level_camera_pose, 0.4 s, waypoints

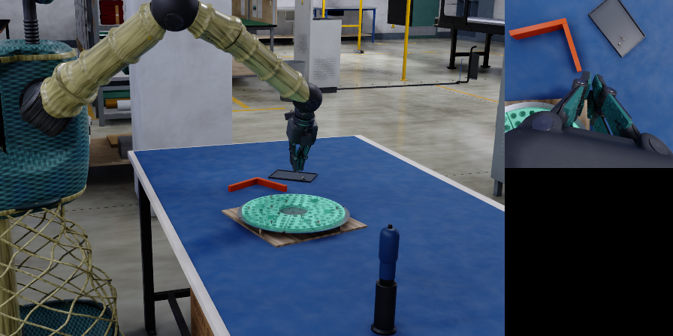R 138 539 1959, -8 92 38, 97 0 22, 6. Base. Camera 646, 0 27 96, 100 0 0
R535635740492592538597500522006 B500500500

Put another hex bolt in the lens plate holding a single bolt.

R540636701500600501600500509005
